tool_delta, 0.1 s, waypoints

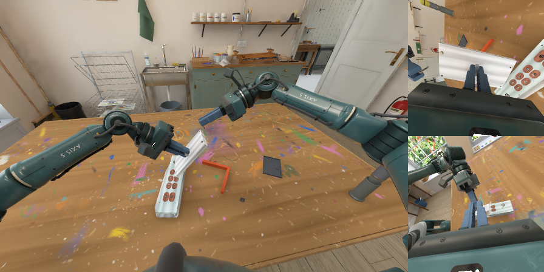R -2 229 386, -87 47 -16, -8 20 98, 6. L -64 328 351, 77 62 14, -61 79 -12, 6. Base. Camera 1276, 0 60 80, 100 0 0

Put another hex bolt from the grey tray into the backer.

R505498521501507483494 L500500500500500500494 B500499500
